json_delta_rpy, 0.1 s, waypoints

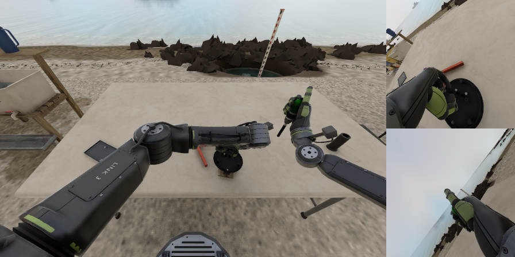R 552 -345 302, 81 54 20, 51 -84 22, 0, tips 68 94 80, 22 47 83, 6 36 71, -12 35 71, -28 43 74. L 456 -151 86, -6 -3 -100, -82 -56 7, 8, tips 18 -31 106, 18 -63 108, 7 -43 74, -10 -40 66, -22 -38 60. Base. Head 0 45. Camera 104 -4 591, 71 0 -71, 0 -100 0

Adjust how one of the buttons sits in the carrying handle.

{"right": {"position": {"x": 0.1, "y": 0.2, "z": 0.4}, "rotation": {"roll": -0.5, "pitch": -0.2, "yaw": 0.1}, "thumb": {"thumb_x": -4.5, "thumb_y": 1.9, "thumb_z": 0.2}, "index": {"index_x": 0.0, "index_y": 0.3, "index_z": -1.1}, "middle": {"middle_x": -0.1, "middle_y": 2.2, "middle_z": -1.8}, "ring": {"ring_x": -0.2, "ring_y": 1.3, "ring_z": -3.0}, "little": {"little_x": 0.1, "little_y": -0.1, "little_z": -1.5}}, "left": {"position": {"x": -0.2, "y": 0.0, "z": -9.1}, "rotation": {"roll": 0.0, "pitch": -0.1, "yaw": -0.6}, "thumb": {"thumb_x": -0.4, "thumb_y": 0.2, "thumb_z": -0.8}, "index": {"index_x": -0.2, "index_y": -0.3, "index_z": -0.1}, "middle": {"middle_x": 0.0, "middle_y": 0.0, "middle_z": 0.3}, "ring": {"ring_x": 0.0, "ring_y": 0.4, "ring_z": -0.2}, "little": {"little_x": 0.2, "little_y": 0.0, "little_z": 0.0}}, "base": {"forward": 0.0, "left": -0.1, "turn_left": 0.0}, "head": {"pan": 0.2, "tilt": 0.0}}
